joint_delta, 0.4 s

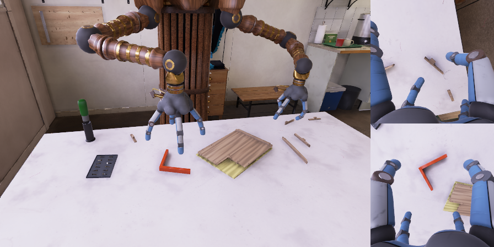R joints 41 82 -95 95 82 -85 -36, 719 -190 168, 0 0 -100, 0 100 0, 195, tips 0 -110 179, 109 0 179, 0 109 179, -109 0 179. L joints 99 74 -109 120 67 -83 49, 439 529 62, 0 0 -100, -92 -40 0, 87, tips 0 60 179, 146 0 157, 0 -46 179, -146 0 157. Torso joints 335. Base. Camera 1467 -302 629, -86 17 -48, 19 98 1

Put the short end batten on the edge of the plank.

R500499499499500500500500t500500500i500500500m500500500r500500500 L527503485481494520470461t500479500i499500501m500521500r500500500 B500500500
